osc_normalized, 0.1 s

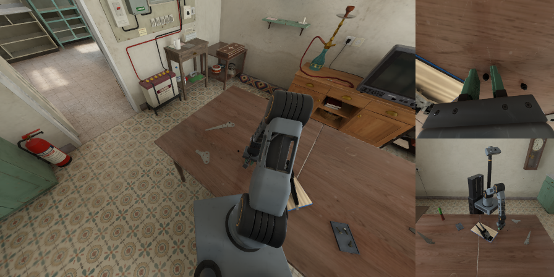R 397 -152 25, -1 0 -100, 52 85 0, 24. Base. Camera 15 156 779, 61 -8 -78, -13 -99 0

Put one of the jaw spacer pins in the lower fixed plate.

[-0.001, 0.000, -0.002, 0.005, 0.002, 0.000, 0.61, 0.000, 0.000, 0.000]
